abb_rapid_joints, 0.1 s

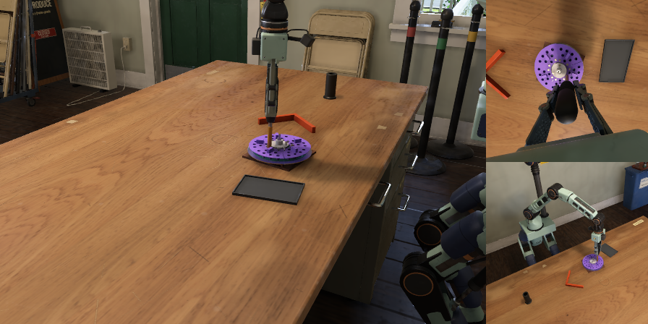R joints -30 44 -1 73 1 62 3, 559 292 145, 1 0 -100, -43 90 -1, 32. Torso joints 306. Base. Camera 110 1312 509, 42 -81 -42, -89 -46 1
MoveAbsJ [-29.9,44.1,-1.4,73.2,1.0,62.2,3.0], vmax, fine, tool0;
g_MoveTo 31.7;
Set_torso [305.8];
Set_base [0.0,0.0,0.0];

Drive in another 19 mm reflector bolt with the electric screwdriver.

MoveAbsJ [-29.8,44.3,-1.4,72.9,1.0,62.7,3.0], vmax, fine, tool0;
g_MoveTo 0.0;
Set_base [0.0,0.2,0.0];
